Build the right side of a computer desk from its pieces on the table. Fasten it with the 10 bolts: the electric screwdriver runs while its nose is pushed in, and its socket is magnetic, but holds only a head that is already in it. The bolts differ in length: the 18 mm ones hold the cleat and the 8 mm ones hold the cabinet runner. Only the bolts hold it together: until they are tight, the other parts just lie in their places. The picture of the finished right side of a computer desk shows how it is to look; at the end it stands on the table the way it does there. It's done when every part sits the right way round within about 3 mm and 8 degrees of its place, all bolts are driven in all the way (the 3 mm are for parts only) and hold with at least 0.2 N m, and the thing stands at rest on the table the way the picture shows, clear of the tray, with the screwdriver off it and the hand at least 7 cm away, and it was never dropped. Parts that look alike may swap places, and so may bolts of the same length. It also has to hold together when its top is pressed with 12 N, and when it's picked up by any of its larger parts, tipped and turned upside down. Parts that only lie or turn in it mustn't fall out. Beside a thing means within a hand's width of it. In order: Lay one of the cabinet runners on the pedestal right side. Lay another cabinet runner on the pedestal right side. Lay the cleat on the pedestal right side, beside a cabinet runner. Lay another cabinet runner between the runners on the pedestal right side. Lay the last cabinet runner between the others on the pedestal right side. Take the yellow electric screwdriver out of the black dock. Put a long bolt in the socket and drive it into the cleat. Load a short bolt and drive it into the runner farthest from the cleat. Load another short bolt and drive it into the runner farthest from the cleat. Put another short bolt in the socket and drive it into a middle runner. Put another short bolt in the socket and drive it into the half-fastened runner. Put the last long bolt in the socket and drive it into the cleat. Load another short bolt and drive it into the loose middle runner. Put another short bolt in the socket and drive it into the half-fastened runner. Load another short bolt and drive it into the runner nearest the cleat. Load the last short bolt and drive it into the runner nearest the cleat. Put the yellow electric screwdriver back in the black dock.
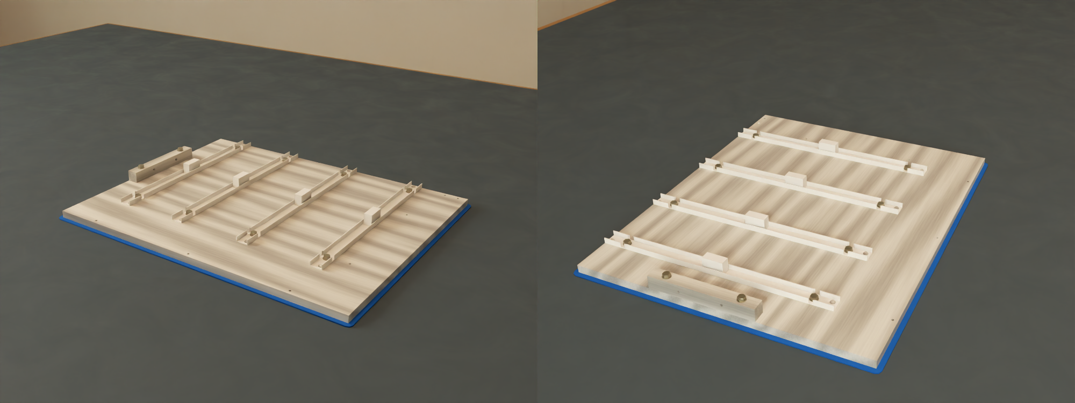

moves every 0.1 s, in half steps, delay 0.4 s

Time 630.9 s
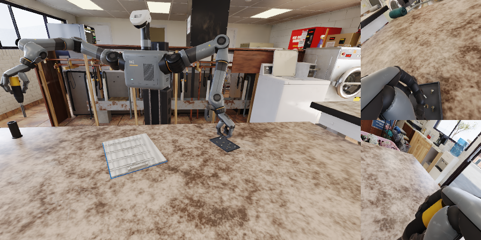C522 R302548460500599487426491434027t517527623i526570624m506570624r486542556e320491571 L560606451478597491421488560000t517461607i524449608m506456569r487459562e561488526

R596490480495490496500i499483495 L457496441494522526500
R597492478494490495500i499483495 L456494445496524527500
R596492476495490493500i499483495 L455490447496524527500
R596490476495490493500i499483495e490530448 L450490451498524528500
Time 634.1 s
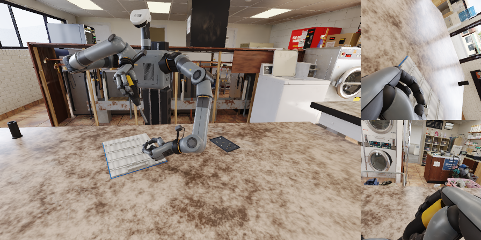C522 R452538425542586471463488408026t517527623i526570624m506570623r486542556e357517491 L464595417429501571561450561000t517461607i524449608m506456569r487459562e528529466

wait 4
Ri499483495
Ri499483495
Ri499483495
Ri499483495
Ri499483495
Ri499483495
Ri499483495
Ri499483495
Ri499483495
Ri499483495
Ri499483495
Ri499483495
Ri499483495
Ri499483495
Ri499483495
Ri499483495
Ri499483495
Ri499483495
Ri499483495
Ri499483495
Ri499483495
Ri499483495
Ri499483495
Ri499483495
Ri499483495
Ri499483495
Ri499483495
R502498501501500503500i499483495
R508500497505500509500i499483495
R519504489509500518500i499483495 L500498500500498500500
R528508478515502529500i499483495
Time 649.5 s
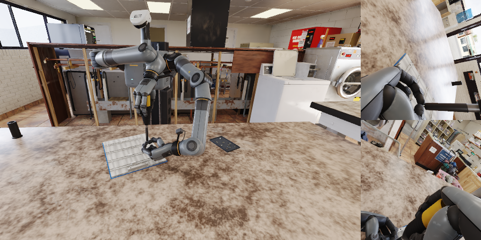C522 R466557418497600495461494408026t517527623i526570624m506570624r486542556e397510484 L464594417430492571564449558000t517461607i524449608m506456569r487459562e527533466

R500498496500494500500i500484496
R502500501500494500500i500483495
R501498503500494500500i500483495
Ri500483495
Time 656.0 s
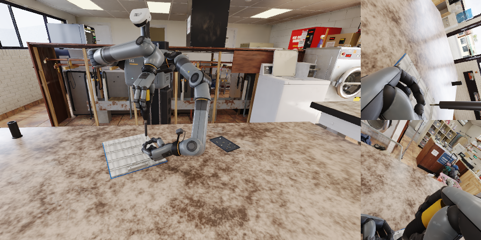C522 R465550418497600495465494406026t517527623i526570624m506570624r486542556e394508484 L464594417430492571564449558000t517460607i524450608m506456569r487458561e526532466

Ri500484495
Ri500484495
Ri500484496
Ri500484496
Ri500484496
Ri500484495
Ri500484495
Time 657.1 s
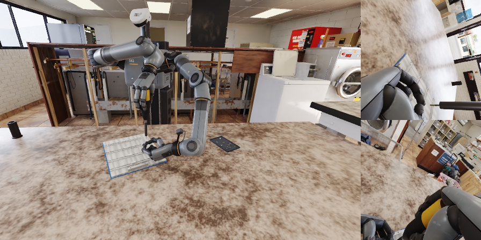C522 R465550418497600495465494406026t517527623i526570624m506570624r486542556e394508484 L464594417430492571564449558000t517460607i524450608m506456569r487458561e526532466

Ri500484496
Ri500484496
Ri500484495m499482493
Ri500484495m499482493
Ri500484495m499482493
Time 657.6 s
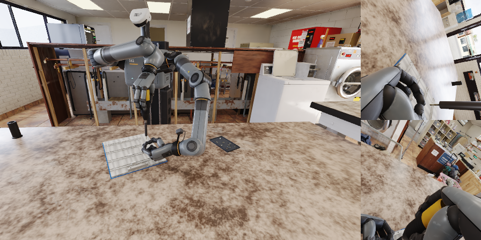C522 R465550418497600495465494406026t517527623i526570624m506570624r486542556e394508484 L464594417430492571564449558000t517460607i524450608m506456569r487458561e526532466

Ri500484495m499482493
Ri500484495m499482493
Ri500484496m499482493
Ri500484496m499482493
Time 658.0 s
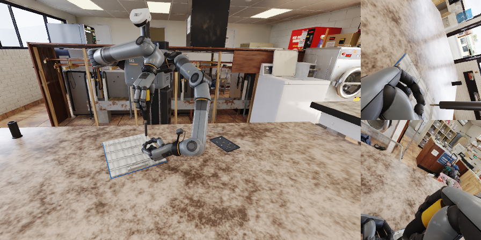C522 R465550418497600495465494406026t517527623i526570624m506570624r486542556e394508484 L464594417430492571564449558000t517460607i524450608m506456569r487458561e526532466

Ri500484496m499482493
Ri500484495m499482493
Ri500484495m499482493
Ri500484495m499482493
Ri500484495
Ri500484495
Ri500484495
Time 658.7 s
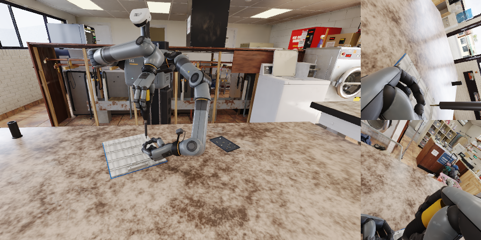C522 R465550418497600495465494406026t517527623i526570624m506570624r486542556e394508484 L464594417430492571564449558000t517460607i524450608m506456569r487458561e526532466

Ri500484496m499482493
Ri500484496m499482493
Ri500484496m499482493
Ri500484495
Ri500484495
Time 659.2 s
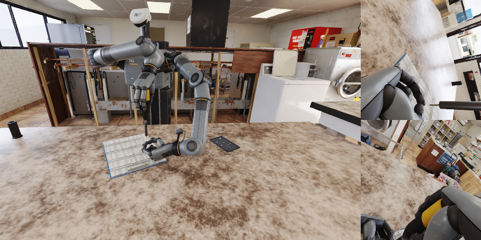C522 R465550418497600495465494406026t517527623i526570624m506570624r486542556e394508484 L464594417430492571564449558000t517460607i524450608m506456569r487458561e526532466

Ri500484495
Ri500484495
Ri500484495
Ri500484495
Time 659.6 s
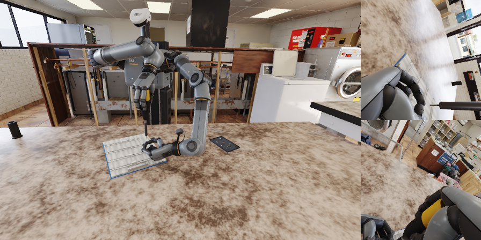C522 R465550418497600495465494406026t517527623i526570624m506570624r486542556e394508484 L464594417430492571564449558000t517460607i524450608m506456569r487458561e526532466

Ri500484496m499482493
Ri500484496m499482493
Ri500484495
Ri500484495
Ri500484495
Ri500484495
Ri500484495
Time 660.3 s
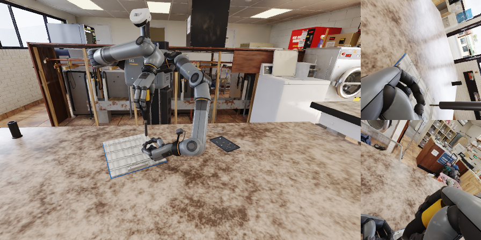C522 R465550418497600495465494406026t517527623i526570624m506570624r486542556e394508484 L464594417430492571564449558000t517460607i524450608m506456569r487458561e526532466

Ri500484496m499482493
Ri500484496m499482493
Ri500484495
Ri500484495
Ri500484495
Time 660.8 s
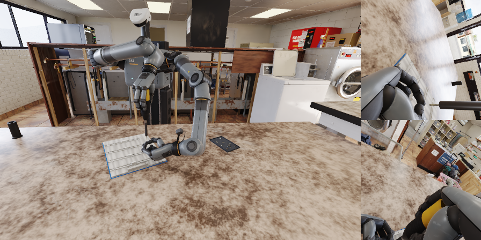C522 R465550418497600495465494406026t517527623i526570624m506570624r486542556e394508484 L464594417430492571564449558000t517460607i524450608m506456569r487458561e526532466

Ri500484495
Ri500484495
R499494502i500484496m499482493 L509502491t501500500i500499500m500500501r500501501
R499492502i500484496m499482493 L519506480t500503501i500495501m500500503r500501504
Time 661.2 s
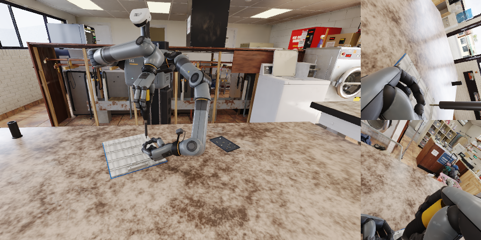C522 R465550418497600495465494406026t517527623i526570624m506570624r486542556e394508484 L464594417430492571564449558000t517460607i524450608m506456569r487458561e526532466

R500490500i500484495 L526508493486512502500t500506501i501492501m500500505r500501505
R500488500i500484495 L531508513469528505500i501492501m500500505r500500504
R500486500i500484495 L529504532458536504500t500504500
R500486500500498500500i500484495 L525502545452538503500i500498500r500500501
R501492498500494500500i500484495 L523496549450538502500
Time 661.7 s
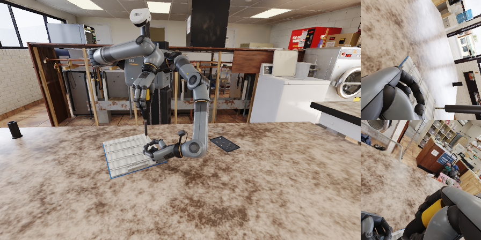C522 R465550418497600495465494406026t517527623i526570624m506570624r486542556e394507484 L467595415432495574566452558000t517463607i525445609m506456572r487460564e522537466

R499498497498490499500i500484496 L523492549451538501500
R498504495498488499500i500484496 L523492549449538500500
R497508492500486500500i500484496 L523494549448536497500
R499510493501484498500i500484495 L525494550446536496500
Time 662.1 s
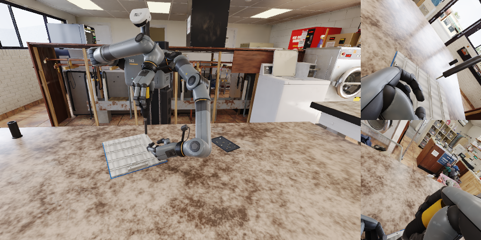C522 R466548417497600495467494406026t517527623i526570624m506570624r486542556e394506484 L474597424455522587582473550001t517466607i525441609m506456575r487460566e524533466

R498510495501484498500i500484495 L529494550447536494500
R498510495500484500500i500484495 L532496549447534494500e546432533
R499510493500484500500i500484495e485514499 L533498547448534493500
R499512493498482499500i500484495 L533500547449536491500
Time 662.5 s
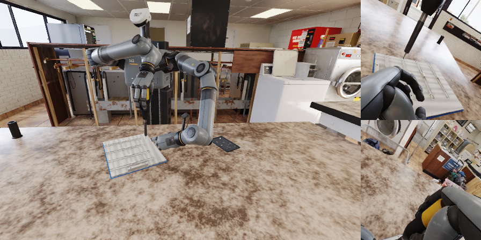C522 R465549416498600494476494403026t517527623i526570624m506570624r486542556e392507484 L479597433476552582593486535002t517466607i525441609m506456575r487460566e532522467

R498514490501482498500i500484495 L534502550449536491500
R499508488501484498500i500484496 L535498546452538490500
R498510490498484499500i500484496 L539498548452538488500
R498510490498484499500i500484495 L543500545455540487500
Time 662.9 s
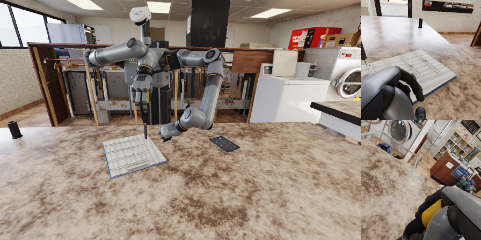C522 R465553414499600494490494401026t517527623i526570624m506570624r486542556e388511483 L488599444503584554599490511002t517466607i525441609m506456575r487460567e545505478

R498510490501484498500i500484495m499482492 L543502543458542486500
R500512491501484498500i500484495m499482492 L547504541461544483500
R500514491500484500500i500484496 L551504536465546481500
R500514491500484500500i500484496m499482493 L555506533468550480500
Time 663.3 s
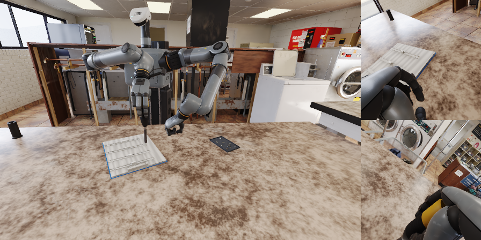C522 R465556411501600494503494400026t517527623i526570624m506570624r486542556e386513484 L498599453521596516597481486002t517466607i525441609m506456575r487460567e555496492

R501512494501482498500i500484496m499482493 L558508531473552478500e518498560
R501514494499484497500i500484495m499482493 L562510528482554478500
R498516490498486499500i500484495 L566510525486556478500
R497516492500486500500i500484495 L567508522493558477500
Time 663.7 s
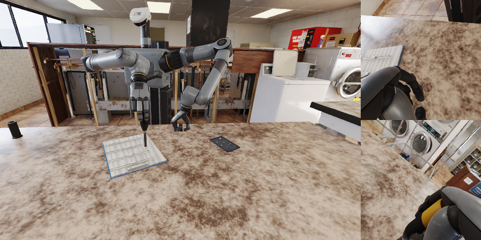C522 R465560409502600495515495401026t517527623i526570624m506570624r486542556e385516484 L509600460533592479584461462002t517466607i525441609m506456575r487460567e560493505

R496516494500488500500i500484496m499482493 L568506515501558476500
R498514495500490500500i500484496m499482493 L568504511509556478500e505502522
R498516495500492500500i500484495 L567504508513556477500
R501512498501494498500i500484495m499482492 L565502503519556478500
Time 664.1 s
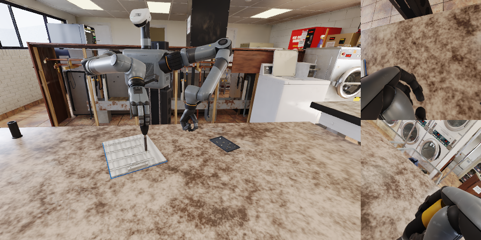C522 R465564407503600496527495404026t517527623i526570624m506570624r486542556e384520484 L524602465533582454553444437002t517466607i525441609m506456575r487460567e562492516

R500510500i500484495m499482492 L569502500526552479500
R500510500i500484495 L565502494529550481500
R499510502i500484496m499482493 L563502490533550483500
R499510502i500484496m499482493 L561504485537548483500
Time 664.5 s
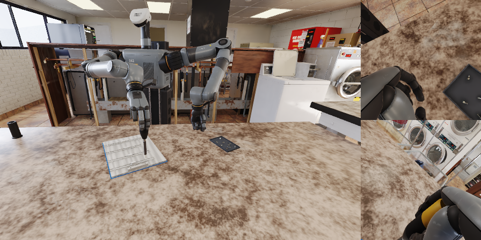C522 R464567406503600496533495406026t517527623i526570624m506570624r486542556e384522484 L538603466524582449511445417002t517466607i525441609m506456575r487460567e563492520

R499510502i500484496m499482493 L559508484539544483500
R501508503i500484495 L553518483537538487500
R501504503i500484495 L544528483537532489500
R499502502i500484495 L528534489524520492500
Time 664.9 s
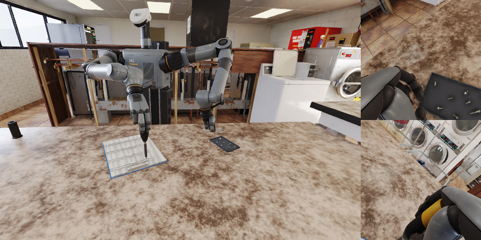C522 R464570406504600496533495406026t517527623i526570624m506570624r486542556e384523485 L552604465518591463472468409002t517466607i525441609m506456575r487460567e562493513

R500502500i500484495 L511534496
Ri500484496m499482493 L502522501
Ri500484496m499482493
Ri500484496m499482493
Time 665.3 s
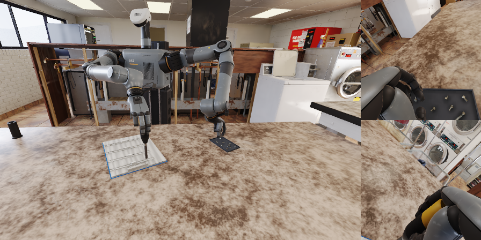C522 R465572406504600497533496406026t517527623i526570624m506570624r486542556e384524485 L562610462518597482449494414002t517466607i525441609m506456575r487460567e559497500

Ri500484495m499482492
Ri500484495m499482492
Ri500484495
Ri500484496m499482493
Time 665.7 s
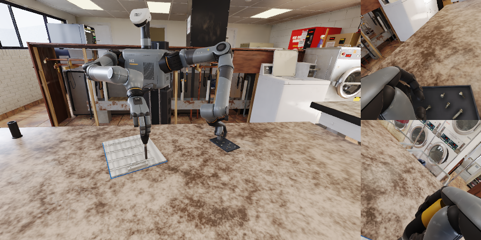C522 R465572406504600497533496406027t517527623i526570625m506570624r486542556e384524485 L562613462519597482449494414002t517466607i525441609m506456575r487460567e558498498

Ri500484496m499482493
Ri500484496m499482493
Ri500484495
Ri500484495
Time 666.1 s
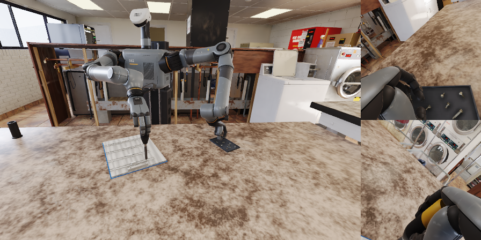C522 R465572406504600497533496406026t517527623i526570624m506570624r486542556e384524485 L562613462519597482449494414002t517466607i525441609m506456575r487460567e558498498

Ri500484495
Ri500484495
Ri500484495
Ri500484496m499482493
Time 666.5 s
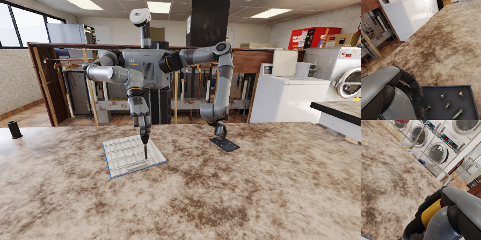C522 R465572406504600497533496406026t517527623i526570624m506570624r486542556e384524485 L562613462519597482449494414002t517466607i525441609m506456575r487460567e558498498

Ri500484496m499482493
Ri500484496m499482493
Ri500484495m499482492
Ri500484495m499482492
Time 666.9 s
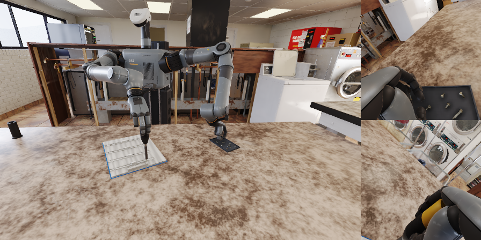C522 R465572406504600497533495406026t517527623i526570624m506570624r486542556e384524485 L562613462519597482449494414002t517466607i525441609m506456575r487460567e558498498

Ri500484495m499482492
Ri500484496m499482493
Ri500484496m499482493
Ri500484496m499482493
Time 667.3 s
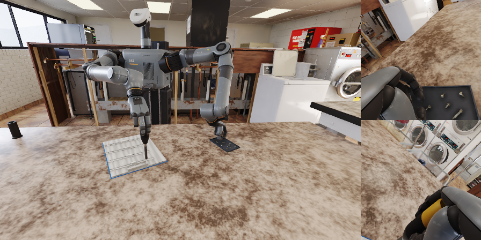C522 R465572406504600497533496406026t517527623i526570624m506570624r486542556e384524485 L562613462519597482449494414002t517466607i525441609m506456575r487460567e558498498

Ri500484495
Ri500484495
Ri500484495
Ri500484495
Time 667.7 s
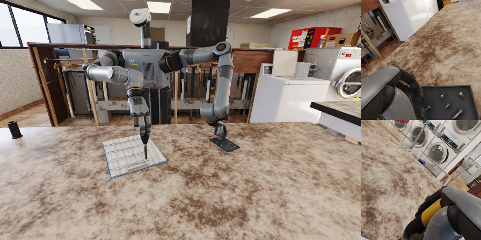C522 R465572406504600497533496406026t517527623i526570625m506570624r486542556e384524485 L562613462519597482449494414002t517466607i525441609m506456575r487460567e558498498

Ri500484496m499482493
Ri500484496m499482493
Ri500484496m499482493
Ri500484495m499482492
Ri500484495m499482492
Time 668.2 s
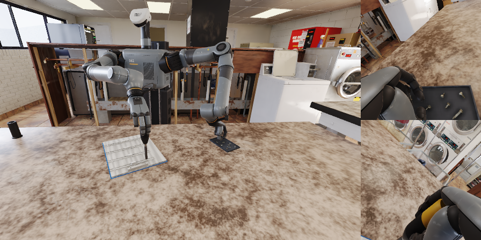C522 R465572406504600497533496406026t517527623i526570624m506570624r486542556e384524485 L562613462519597482449494414002t517466607i525441609m506456575r487460567e558498498

Ri500484495m499482492
Ri500484496m499482493
Ri500484496m499482493
Ri500484496m499482493
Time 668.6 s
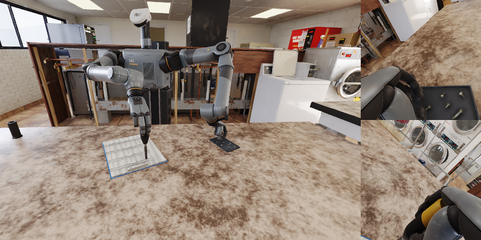C522 R465572406504600497533496406026t517527623i526570624m506570624r486542556e384524485 L562613462519597482449494414002t517466607i525441609m506456575r487460567e558498498

Ri500484495
Ri500484495
Ri500484495
Ri500484495
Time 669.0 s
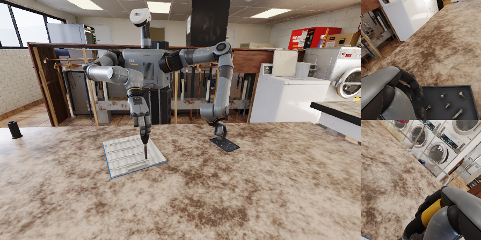C522 R465572406504600497533496406026t517527623i526570625m506570624r486542556e384524485 L562613462519597482449494414002t517466607i525441609m506456575r487460567e558498498

Ri500484496m499482493
Ri500484496m499482493
Ri500484496m499482493
Ri500484495m499482492
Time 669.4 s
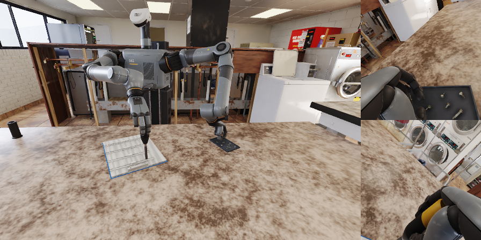C522 R465572406504600497533496406026t517527623i526570624m506570624r486542556e384524485 L562613462519597482449494414002t517466607i525441609m506456575r487460567e558498498

Ri500484495m499482492
Ri500484495m499482492
Rt505534486i500484496m499482493
Ri500484496m499482493
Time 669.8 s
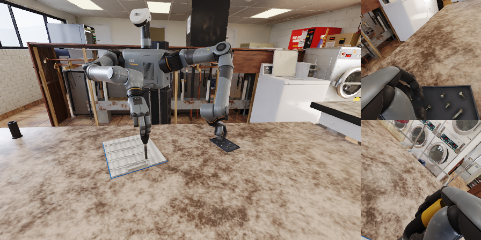C522 R465572406504600497533496406027t517527623i526570625m506570624r486542556e384524485 L562613462519597482449494414002t517466607i525441609m506456575r487460567e558498498

Ri500484496m499482493
Ri500484495m499482493
Ri500484495m499482493
Ri500484495m499482493
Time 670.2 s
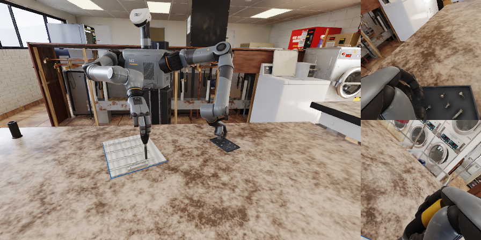C522 R465572406504600497533496406026t517527623i526570624m506570624r486542556e384524485 L562613462519597482449494414002t517466607i525441609m506456575r487460567e558498498

Rt504534486i500484496m499482493
Ri500484496m499482493
Ri500484496m499482493
Ri500484495
